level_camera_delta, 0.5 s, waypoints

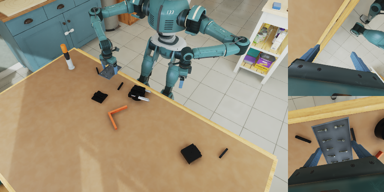R -238 901 982, 0 100 1, 85 0 -52, 96. L 242 856 836, 0 100 0, 20 0 98, 100. Base. Camera 1019, 0 77 64, 100 0 0

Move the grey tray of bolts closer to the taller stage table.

R500497500500500500490 L500500500500500500500 B508523444
